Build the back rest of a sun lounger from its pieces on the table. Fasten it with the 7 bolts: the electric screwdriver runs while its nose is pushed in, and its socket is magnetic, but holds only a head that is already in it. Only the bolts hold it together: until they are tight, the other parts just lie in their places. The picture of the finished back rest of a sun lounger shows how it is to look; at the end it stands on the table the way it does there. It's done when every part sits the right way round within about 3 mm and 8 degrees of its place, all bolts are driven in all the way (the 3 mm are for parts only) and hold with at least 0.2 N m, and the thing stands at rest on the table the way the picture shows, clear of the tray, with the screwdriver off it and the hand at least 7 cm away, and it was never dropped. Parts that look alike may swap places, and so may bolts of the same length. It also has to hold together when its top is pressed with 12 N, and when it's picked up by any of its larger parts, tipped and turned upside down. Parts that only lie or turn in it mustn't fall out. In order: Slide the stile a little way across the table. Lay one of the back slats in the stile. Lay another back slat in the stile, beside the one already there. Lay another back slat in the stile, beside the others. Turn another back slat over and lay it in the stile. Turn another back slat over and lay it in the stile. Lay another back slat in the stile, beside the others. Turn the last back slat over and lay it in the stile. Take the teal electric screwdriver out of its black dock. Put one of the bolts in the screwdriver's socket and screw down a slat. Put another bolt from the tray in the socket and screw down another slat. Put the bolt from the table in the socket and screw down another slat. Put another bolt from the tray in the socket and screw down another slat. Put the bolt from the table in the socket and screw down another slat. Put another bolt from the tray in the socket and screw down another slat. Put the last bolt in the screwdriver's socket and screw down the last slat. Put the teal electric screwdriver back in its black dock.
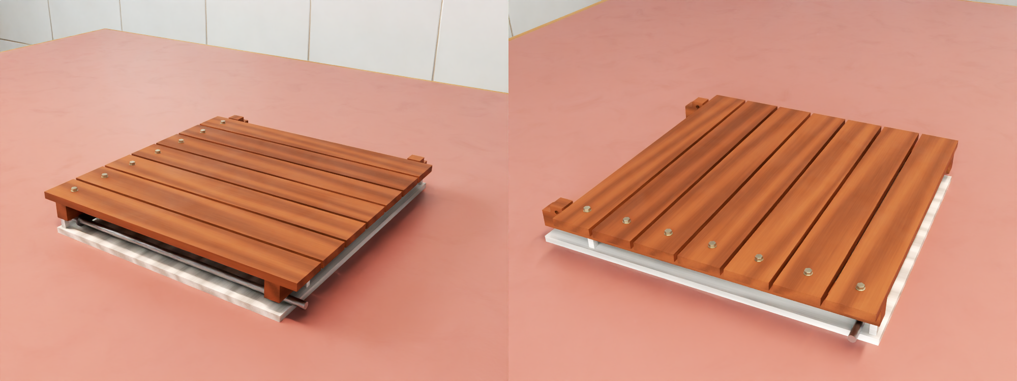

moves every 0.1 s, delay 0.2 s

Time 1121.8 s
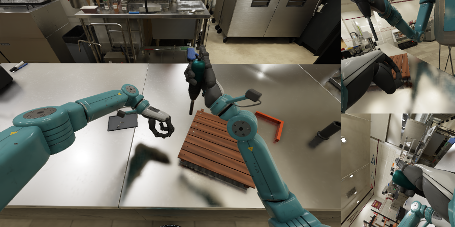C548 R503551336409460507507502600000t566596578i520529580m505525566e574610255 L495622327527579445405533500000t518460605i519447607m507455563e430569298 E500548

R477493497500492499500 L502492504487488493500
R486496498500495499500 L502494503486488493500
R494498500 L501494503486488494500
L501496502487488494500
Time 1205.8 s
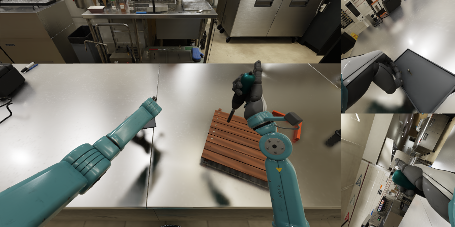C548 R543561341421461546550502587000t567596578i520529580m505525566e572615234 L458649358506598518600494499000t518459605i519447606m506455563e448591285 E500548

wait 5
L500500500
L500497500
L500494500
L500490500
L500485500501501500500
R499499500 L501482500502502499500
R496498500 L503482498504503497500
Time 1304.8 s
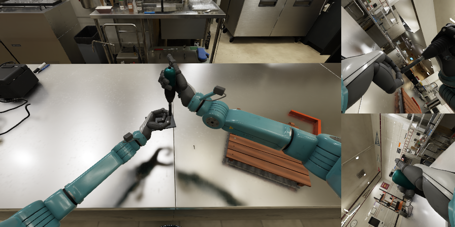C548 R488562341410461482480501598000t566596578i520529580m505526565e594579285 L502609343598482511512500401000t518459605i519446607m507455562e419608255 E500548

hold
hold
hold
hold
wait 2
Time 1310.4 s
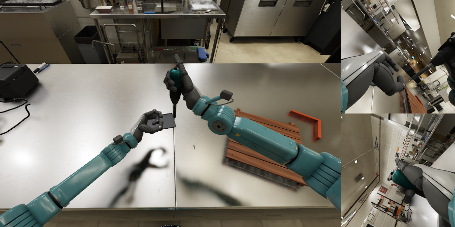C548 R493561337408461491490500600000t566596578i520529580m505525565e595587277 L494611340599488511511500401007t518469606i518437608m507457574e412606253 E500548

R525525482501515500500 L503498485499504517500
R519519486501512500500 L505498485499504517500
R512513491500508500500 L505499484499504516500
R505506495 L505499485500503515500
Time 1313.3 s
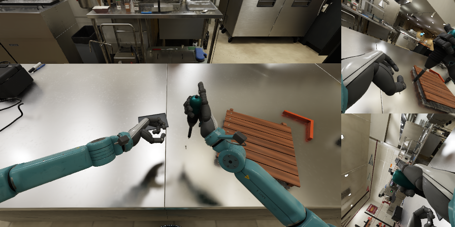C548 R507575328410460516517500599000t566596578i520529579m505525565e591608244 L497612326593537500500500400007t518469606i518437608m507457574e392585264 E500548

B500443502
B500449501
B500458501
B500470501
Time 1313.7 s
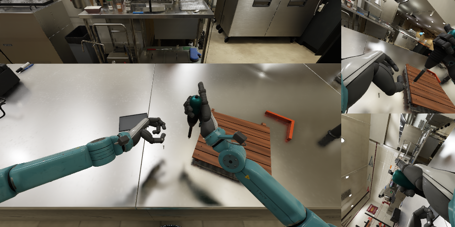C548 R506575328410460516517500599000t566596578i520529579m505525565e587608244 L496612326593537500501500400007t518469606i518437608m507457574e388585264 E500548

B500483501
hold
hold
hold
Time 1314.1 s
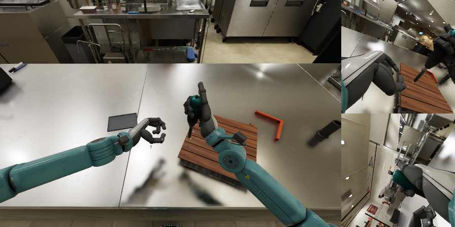C548 R506575328410460516517500599000t566596578i520529579m505525565e590608244 L496612326593537501501500400007t518469606i518437608m507457574e390585264 E500548

hold
L501500500
hold
hold
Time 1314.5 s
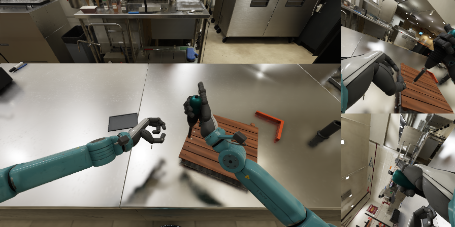C548 R506575328410460516517500599000t566596578i520529579m505525565e590608244 L497612326593537500501500400007t518469606i518437608m507457574e391585264 E500548

hold
hold
hold
hold
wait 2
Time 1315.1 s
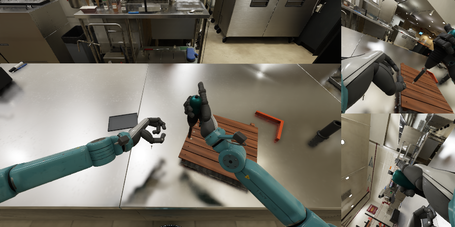C548 R506575328410460516517500599000t566596578i520529579m505525565e591608244 L497612326593537500501500400007t518469606i518437608m507457574e391585264 E500548

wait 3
R500501500 L500502500
R500505500 L500505499
R501510500 L500510499
R501516500 L501516500
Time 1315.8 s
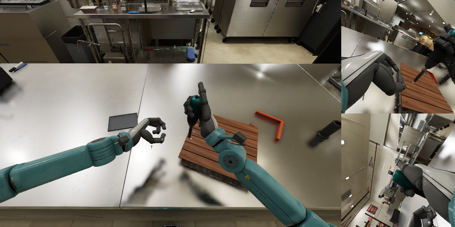C548 R506575328410460516517500599000t566596578i520529579m505525565e591608244 L497612326593537500501500400007t518469606i518437608m507457574e391586264 E500548

R502520500 L501520500
R501521499 L501521500
R501517499 L501519500
R501513500 L501514500500501500500
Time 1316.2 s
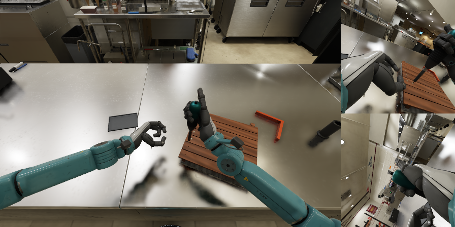C548 R507582328410460516517500599000t566596578i520529579m505525565e595606246 L497619326593537500500500400007t518469606i518437608m507457574e394589262 E500548

R501508500 L500508500
R500503500
hold
hold
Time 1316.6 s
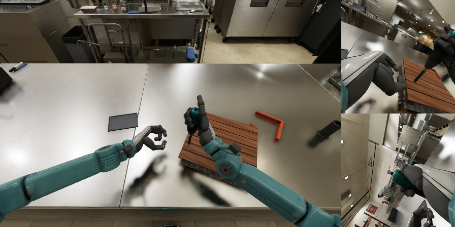C548 R507588328410460516517500599000t566596578i520529579m505525565e597604248 L497625326593537499499500400007t518469606i518437608m507457574e396592260 E500548

hold
hold
hold
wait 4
Lt500503503i499496505m499500503
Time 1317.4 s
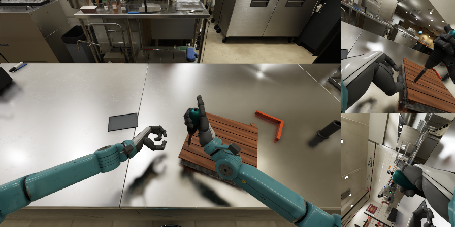C548 R507588328410460516517500599000t566596578i520529579m505525565e597604248 L497625326593537500500500400007t518469606i518437608m507457574e396592260 E500548

Lt500513513i499484515m499500517
Lt500528518i501469517m497474543
Lt499534513i503466509m498450545
Lt499527504i505479502m499442529
Lt498515499i503489498m500466508
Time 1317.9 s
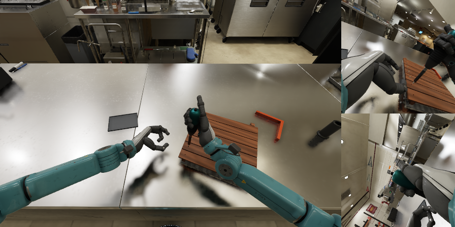C548 R507588328410460516517500599000t566596578i520529579m505525565e597604248 L497625326593537500500500400032t518483620i516418624m505454597e396592260 E500548

Lt498507498m500482500
hold
hold
hold
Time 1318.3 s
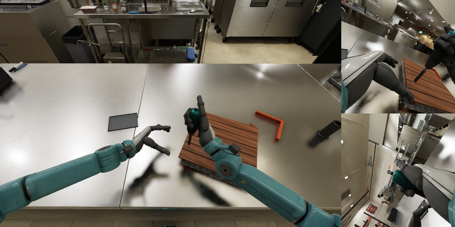C548 R507588328410460516517500599000t566596578i520529579m505525565e597604248 L497625326593537500500500400096t516510624i521395624m504399626e396592260 E500548

hold
hold
hold
hold
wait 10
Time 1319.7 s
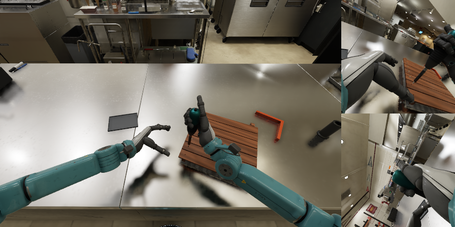C548 R507588328410460516517500599000t566596578i520529579m505525565e597604248 L497625326593537500500500400096t515512623i521394624m504394626e396592260 E500548

hold
hold
hold
hold
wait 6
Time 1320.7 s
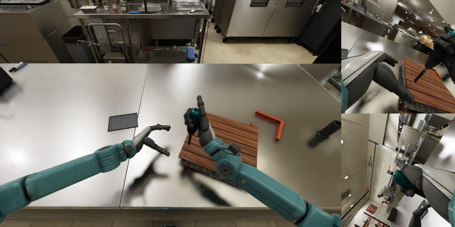C548 R507588328410460516517500599000t566596578i520529579m505525565e597604248 L497625326593537500500500400096t515512623i521394624m504394626e396592260 E500548

hold
hold
hold
hold
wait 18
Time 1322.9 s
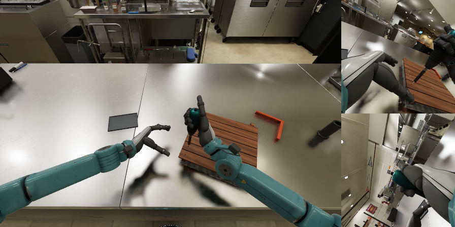C548 R507588328410460516517500599000t566596578i520529579m505525565e597604248 L497625326593537500500500400096t515512623i521394624m504394626e396592260 E500548

hold
hold
hold
hold
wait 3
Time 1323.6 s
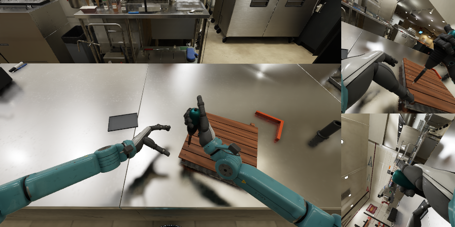C548 R507588328410460516517500599000t566596578i520529579m505525565e597604248 L497625326593537500500500400096t515512623i521394624m504394626e396592260 E500548

hold
R500500500
R500501500
hold
R499501501
hold
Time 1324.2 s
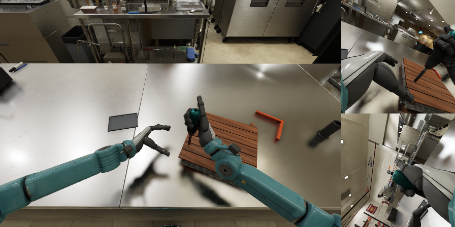C548 R507588328410460516517500599000t566596578i520529579m505525565e597604248 L497625326593537500500500400096t515512623i521394624m504394626e396592260 E500548

R500500500
R500501500
hold
R500501500
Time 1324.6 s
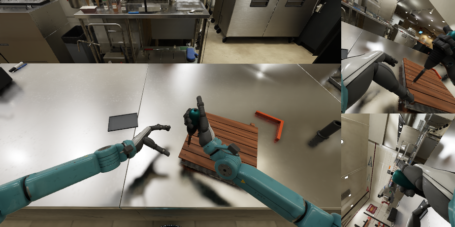C548 R507588328410460516517500599000t566596578i520529579m505525565e596604248 L497625326593537500500500400096t515512623i521394624m504394626e396592260 E500548

hold
R500501500
hold
R500501501
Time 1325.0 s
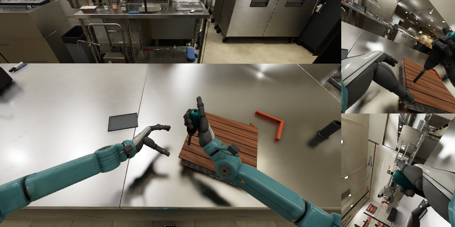C548 R507589328410460516517500599000t566596578i520529579m505525565e597604248 L497625326593537500500500400096t515512623i521394624m504394626e396592260 E500548

hold
hold
R500500500
R500501500
hold
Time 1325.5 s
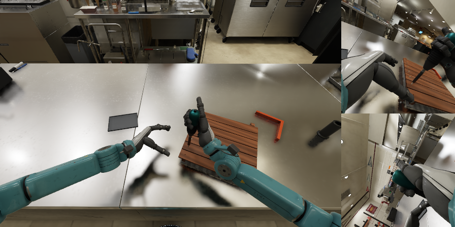C548 R507590328410460516517500599000t566596578i520529579m505525565e597604248 L497625326593537500500500400096t515512623i521394624m504394626e396592260 E500548

R499501500
hold
hold
R500500500
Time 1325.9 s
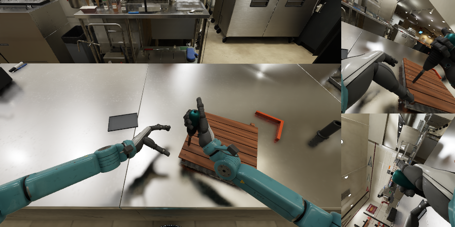C548 R507590329410460516517500599000t566596578i520529579m505525565e597604249 L497625326593537500500500400096t515512623i521394624m504394626e396592260 E500548

hold
hold
R500500501
hold
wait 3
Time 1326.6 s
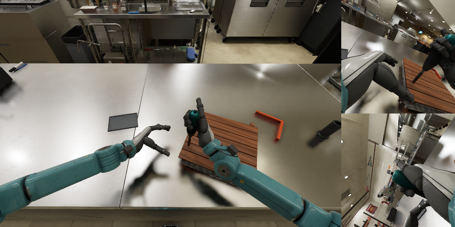C548 R507591329410460516517500599000t566596578i520529579m505525565e596604249 L497625326593537500500500400096t515512623i521394624m504394626e396592260 E500548

hold
R500499500501500499500
hold
Lt500498501i500503501m500502500
R500500500 L502498500500500498500t500492501i500508501m500508499
L504495500500500496500t500489501i500511501m500511500
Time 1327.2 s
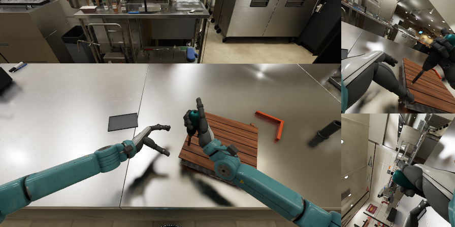C548 R507591329410460515517500599000t566596578i520529579m505525565e596604249 L497625326593537500500500400096t515512623i521394624m504394626e396592260 E500548

R500501499 L507491500500500491500t500487501i500513500m500512500
L510487500500500486500i500511500m500513501
R500501500 L511485500500499484500t500495499i500511500m500512500
R500501500 L511484500499499483500t500497498i500505500m500505500
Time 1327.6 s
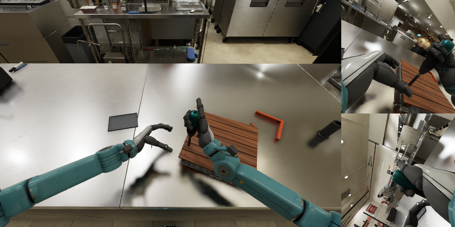C548 R507591328410460516517500599000t566596578i520529579m505525565e597604249 L500622326596528499499500400076t515499626i521409625m504407625e397594259 E500548

L512484500500500483500t500492499i500504500m500504500
L513485501500500484500t500493500i500506500m500504499
L515488500500500488500t501479498i500516498m500510498
L518492499500500492500t502467494i500523496m500512498
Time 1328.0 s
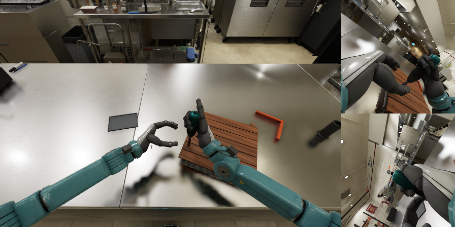C548 R507592328410460515517500599000t566596578i520529579m505525565e597604249 L505614326600504500500500400060t515492624i521417625m504416626e405602254 E500548

L521495499t500503500i500494500m500497501
L521498500500499498500
L518498500
L513499499t499497500i500504500m500504500
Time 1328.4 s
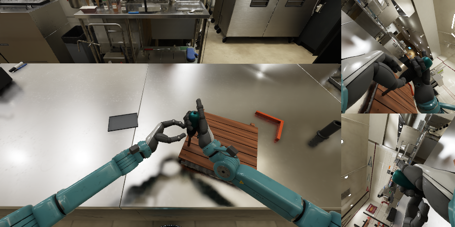C548 R507592328410460515517499599000t566596578i520529579m505525565e597604249 L511611326600494500500500400026t516470622i521433624m504425624e413607252 E500548

L508499500t500495500i500505500m500505500
L506500500t500495500i500505500m500505500
L504500500t500496500i500504500m500505500
Li500504500m500505500
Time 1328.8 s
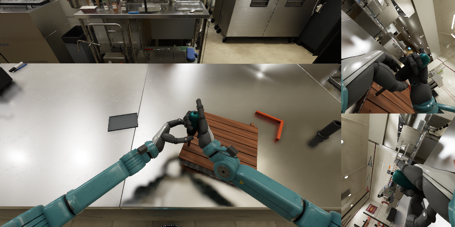C548 R507592328410460515517499599000t566596578i520529579m505525565e597604249 L518610326600493500500500400043t515481624i521424625m504423625e418608253 E500548

Lt500496500i500504500m500505500
Lt500496500i500504500m500505500
Lt500496500i500499500m500505500
Lt500501500m500505500
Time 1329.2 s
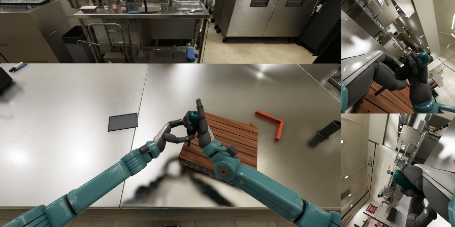C548 R507592328410460515517499599000t566596578i520529579m505525565e597604249 L518610326600493500500500400034t515478624i521428625m504429625e419609253 E500548

R500500500 Lt500493498i500505499m500502499
Lt502478494i500515497m500507497
Lt503465487i500523493m501511495
Lt504464485i499524492m501513495
Lt504464485i499524492m501514495
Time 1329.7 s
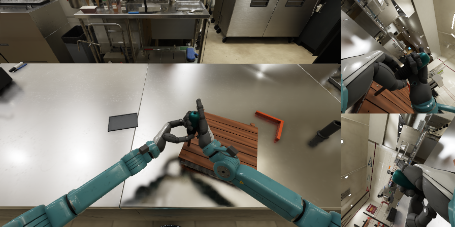C548 R507592328410460516517499599000t566596578i520529579m505525565e596604249 L518610326600493500500500400031t515476624i521429625m504431625e419609253 E500548

hold
Li500525492
hold
hold
Li498524492
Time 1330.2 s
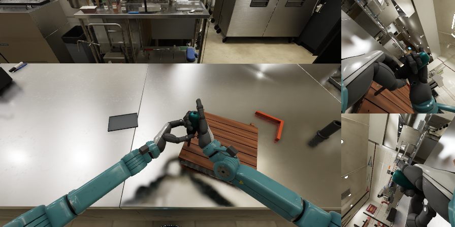C548 R507592328410460516517499599000t566596578i520529579m505525565e596604249 L518610326600493500500500400028t516473624i521430625m504431625e419609253 E500548

Lm500513495
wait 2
R501501500 L500500500
R501502500 L500501500
R500503500
R500502500 L499501500
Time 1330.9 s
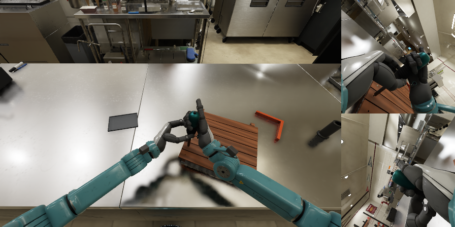C548 R507592328410460516517499598000t566596578i520529579m505525565e596604249 L519610326600493500500500400028t515473624i521430625m504432625e419609253 E500548

R500502500
R501503500
hold
L500501500
hold
L499502500
